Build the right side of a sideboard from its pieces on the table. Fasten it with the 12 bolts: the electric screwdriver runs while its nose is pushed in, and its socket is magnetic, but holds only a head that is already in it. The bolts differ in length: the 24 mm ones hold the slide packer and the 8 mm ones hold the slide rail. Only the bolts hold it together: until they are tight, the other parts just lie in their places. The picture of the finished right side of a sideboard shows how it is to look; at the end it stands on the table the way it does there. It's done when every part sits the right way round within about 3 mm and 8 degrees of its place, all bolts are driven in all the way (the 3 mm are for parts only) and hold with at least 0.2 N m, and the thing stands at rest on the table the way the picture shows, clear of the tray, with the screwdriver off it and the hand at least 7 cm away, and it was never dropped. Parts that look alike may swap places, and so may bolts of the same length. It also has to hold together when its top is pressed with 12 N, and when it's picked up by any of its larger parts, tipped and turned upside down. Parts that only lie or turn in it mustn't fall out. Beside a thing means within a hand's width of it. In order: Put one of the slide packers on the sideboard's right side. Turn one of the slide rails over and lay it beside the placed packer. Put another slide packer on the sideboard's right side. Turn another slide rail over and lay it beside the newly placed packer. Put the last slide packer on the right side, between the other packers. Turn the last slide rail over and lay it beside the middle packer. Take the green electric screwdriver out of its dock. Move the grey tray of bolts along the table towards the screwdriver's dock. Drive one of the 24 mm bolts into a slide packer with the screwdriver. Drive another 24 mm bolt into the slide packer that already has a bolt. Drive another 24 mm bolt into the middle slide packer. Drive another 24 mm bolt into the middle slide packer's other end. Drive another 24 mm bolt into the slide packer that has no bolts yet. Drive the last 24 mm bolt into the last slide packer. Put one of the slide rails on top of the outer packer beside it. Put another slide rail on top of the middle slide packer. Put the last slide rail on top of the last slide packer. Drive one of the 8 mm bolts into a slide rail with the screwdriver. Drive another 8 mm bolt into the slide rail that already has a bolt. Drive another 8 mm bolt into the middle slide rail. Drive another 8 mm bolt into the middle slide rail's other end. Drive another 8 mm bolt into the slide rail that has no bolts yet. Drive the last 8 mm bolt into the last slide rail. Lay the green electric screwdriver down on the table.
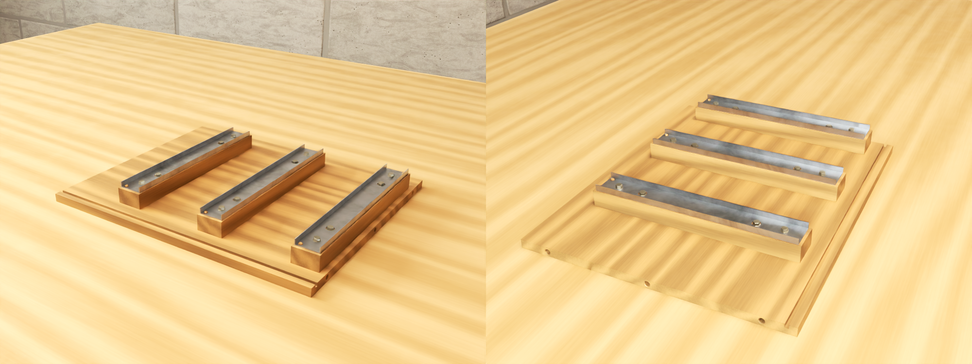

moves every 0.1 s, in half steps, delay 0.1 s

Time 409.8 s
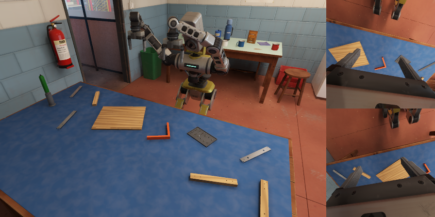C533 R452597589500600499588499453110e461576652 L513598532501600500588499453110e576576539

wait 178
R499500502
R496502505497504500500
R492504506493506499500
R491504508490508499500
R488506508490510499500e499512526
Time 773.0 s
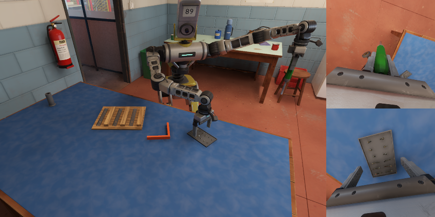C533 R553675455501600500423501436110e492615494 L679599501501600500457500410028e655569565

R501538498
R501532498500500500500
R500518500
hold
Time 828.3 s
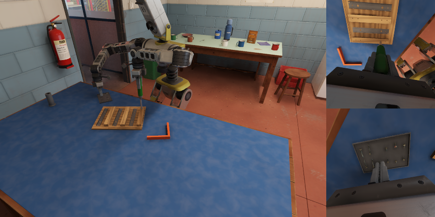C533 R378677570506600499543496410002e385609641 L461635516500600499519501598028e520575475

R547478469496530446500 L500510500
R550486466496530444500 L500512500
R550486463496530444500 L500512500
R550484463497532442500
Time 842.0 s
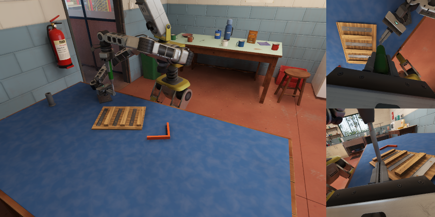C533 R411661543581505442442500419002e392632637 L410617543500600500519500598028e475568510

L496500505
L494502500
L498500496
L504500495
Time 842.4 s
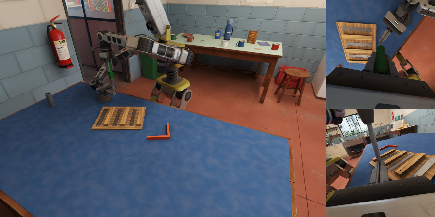C533 R411661543581505442442500419002e392632637 L410617543501600500519500598028e474568512

L507500501
L503500505
L499500507498496499500
L497502503500480500500
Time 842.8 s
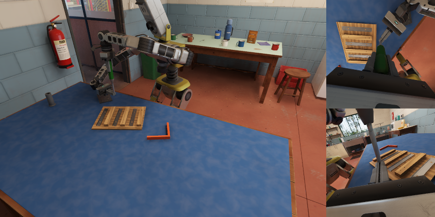C533 R411661543581505442442500418002e392632637 L411617544500600499519501598028e475568510

L500502497500466500500
L500502497503462500500
L500502497501464498500
L500500500500464500500
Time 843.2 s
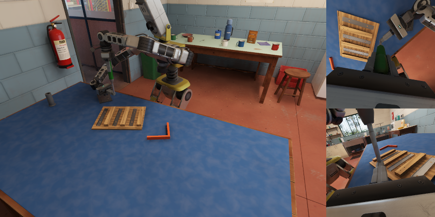C533 R411661543581505442442500419000e392632637 L410617543500600500495500600028e475567511

L500500500500462500500
L500500500500462500500
L500500500499462502500
L500500500500462500500
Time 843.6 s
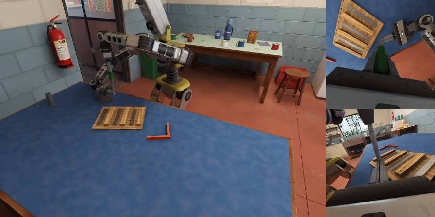C533 R411661543581505442442500419001e392632637 L410617543500600499467501594028e475566512

L500502500500464500500e503490505
L500502500500464500500
L500500500500462500500
L500500500500462500500
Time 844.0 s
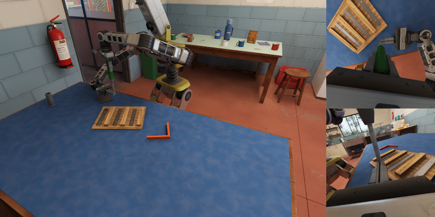C533 R411661543581505442442500419002e392632637 L410617543501600499441501581028e475564513

L500502500499464502500
L502502501499464502500
L500502500500468500500
hold
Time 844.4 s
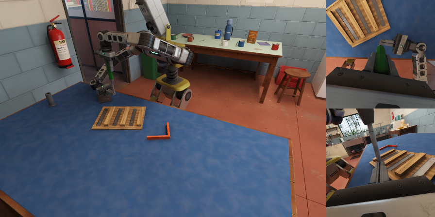C533 R411661543581505442442500419002e392632637 L410617543500600499421501561028e476563513

L500500500500496500500
hold
hold
hold
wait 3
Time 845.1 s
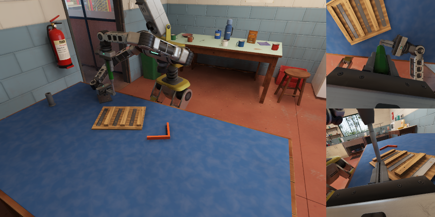C533 R411661543581505442442500419002e392632637 L410617543500600499418501558028e476563513

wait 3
L500502500
L501502496
L501502498500508500500
L502502504500522500500
L501502508497530500500
L496502505500534500500
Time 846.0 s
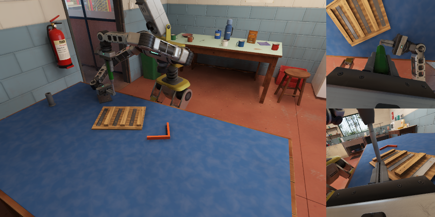C533 R411661543581505442442500419002e392632637 L410617543500600500423500564028e476563513

L496502499501534498500
L498502496502534501500
L503502497502534501500
L504500501500534500500
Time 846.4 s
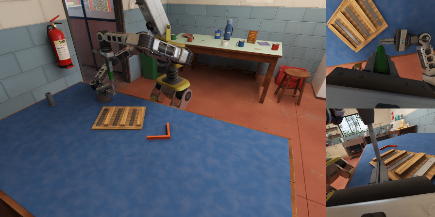C533 R411661543581505442442500419002e392632637 L410617543501600499441501581028e475564513

L502502504499534502500
L497502503500534500500
L497502500500534500500
L497504500502534501500
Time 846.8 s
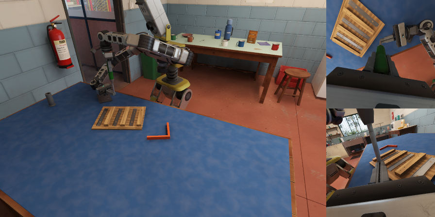C533 R411661543581505442442500419002e392632637 L410617543500600499464501593028e475565512

L500502500502534501500
L500502500502534501500
L500502500500534500500
L500502500500534500500
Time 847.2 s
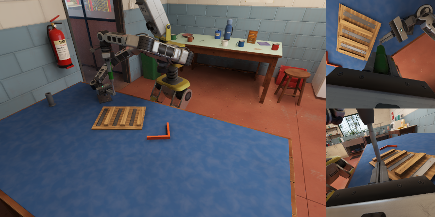C533 R411661543581505442442500419002e392632637 L410617543500600499488501599028e475567512

L500502500500534500500
L500502500502534501500
L499502502502526501500
L499502502
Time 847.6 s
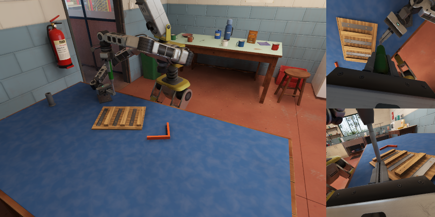C533 R411660543581505442442500419002e392632637 L410617543501600499514501599028e474568511

L499502502500504500500
hold
hold
hold
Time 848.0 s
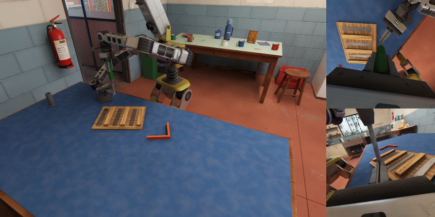C533 R411661543581505442442500419002e392632637 L410617543501600499520501598028e474568512

hold
hold
L500500500
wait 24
R500498500500500500514
R500498500500500500510
hold
hold
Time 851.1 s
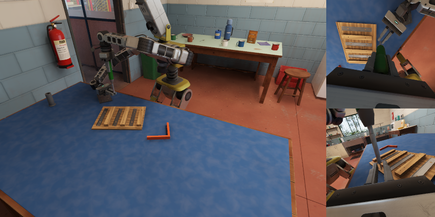C533 R411660542581505442442500419014e392632637 L410617543501600499520500598028e474568511

R491502508
R476500519
R465496528511510499500
R463490529529528496500
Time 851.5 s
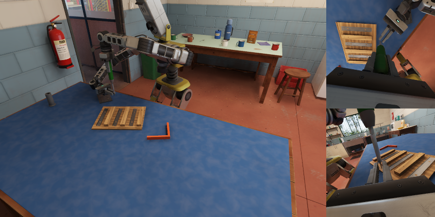C533 R409660544581505442442500419012e392631638 L410618543501600499520500598028e474568511

R469486527544540495500 L508498494
R474486525549544495500 L523500480
R476488525549546495500 L538504459
R478490526549546495500 L553508440
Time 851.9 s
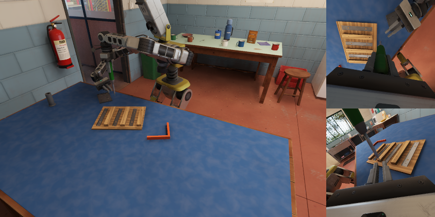C533 R401658550564522426423523440012e392620653 L412618541500600499520501598028e476568508

R477498527549544495500 L563508430
R475508529549544495500 L565508427500500500500e568496432
R477514530548544493500 L564508428
R478514532545544494500 L561506431
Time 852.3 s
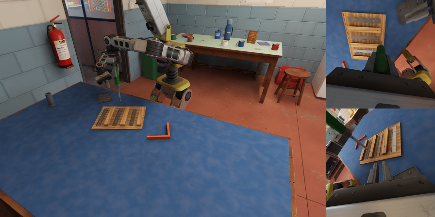C533 R396657556539549422411541481012e394606665 L425620527500600499520501598028e489568493

R480516533545542494505 L561508431
R480518533546542495500 L563508433
R479520534548544496497 L563508433
R479524537549546495500 L564508431
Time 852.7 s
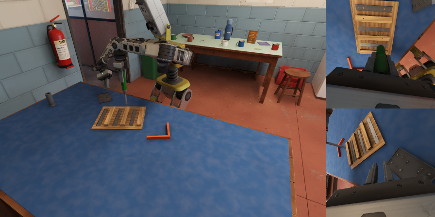C533 R392661563518573434414544525017e396602668 L439622512500600500520501598028e505570482

R478530539549548495500 L565510430e581512469
R479536540549548495500 L565510430
R481542541549546495500 L560506433
R483544541549544495500e473514451 L547504448
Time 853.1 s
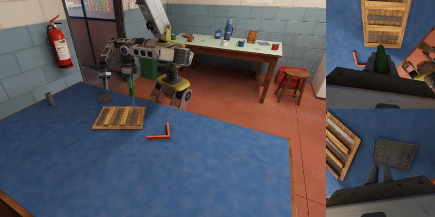C533 R387667572503592461431530566014e393603663 L453624496500600500520500598028e522573475

R486540538546542495500 L531502466
R488530529537534497500 L514500483
R493522520525524498500
R498512512514512499500
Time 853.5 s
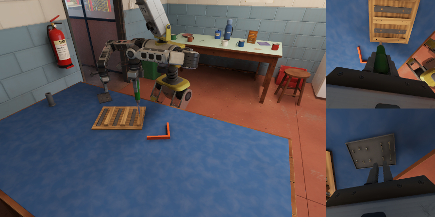C533 R384675579499600493456506590014e388606654 L461625488500600500520500598028e531576473

hold
L500498500
hold
hold
hold
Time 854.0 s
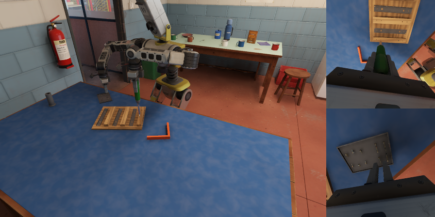C533 R384677581500600500461500592014e388607652 L461626488500600500520500598028e531576473

hold
hold
hold
hold
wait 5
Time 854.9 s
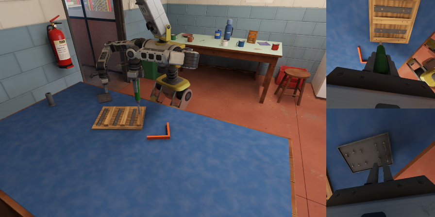C533 R384677581500600500461500592014e388607652 L461626488500600500520500598028e531576473

hold
hold
hold
hold
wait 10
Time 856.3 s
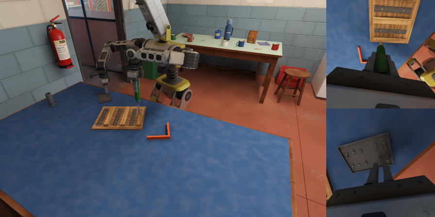C533 R384677581500600500461500592014e388607652 L461626488500600500520500598028e531576473

hold
hold
hold
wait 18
R500504500 L500502500
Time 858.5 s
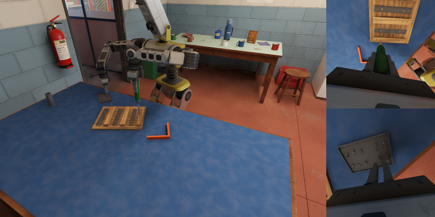C533 R384677581500600500461500592014e388607652 L461626488500600500520500598028e531576473

R498512499 L498510499
R498520499498500499500 L498516499
R500522500 L499518502
R501518498 L500516503
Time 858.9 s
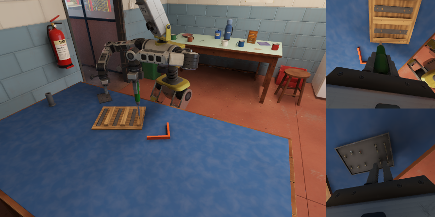C533 R384680581500600499461501592014e388608651 L460628488500600500520500598028e531577473

R501514498 L500510500
R502510501 L501506498
R503506503 L500504500
R506502502500500500493 L502506501
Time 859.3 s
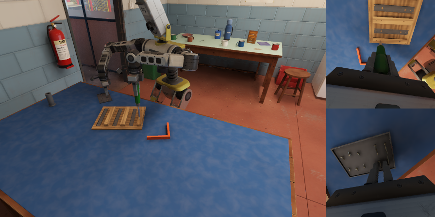C533 R384683581500600499461501592014e388609651 L460631488500600500520500598028e531578473

L502506501
R500500500 L500506500
R496500499 L500506500e500496500
R494500498 L500504500
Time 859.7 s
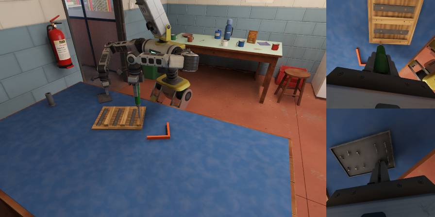C533 R384683581500600499461501592004e388609651 L460633488500600500520500598028e531579473

R494500498 L500502500
R496502499
R496504499
hold
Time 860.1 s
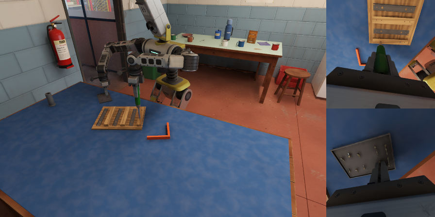C533 R383683580501600499461501592004e388609650 L460634488500600500520500598028e531578473

hold
R498502499500500500495
hold
hold
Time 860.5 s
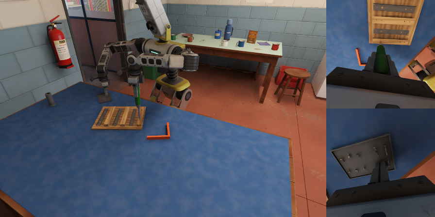C533 R383683580500600499461501592002e387609650 L461633488500600500520500598028e531578473

R500502500
hold
hold
hold
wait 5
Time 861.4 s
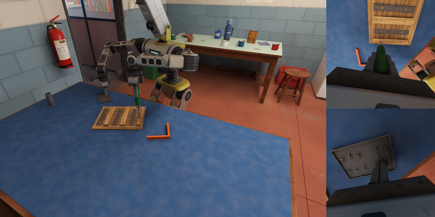C533 R383683580501600499461501592002e387609650 L460633488500600500520500598028e531578473

hold
hold
hold
hold
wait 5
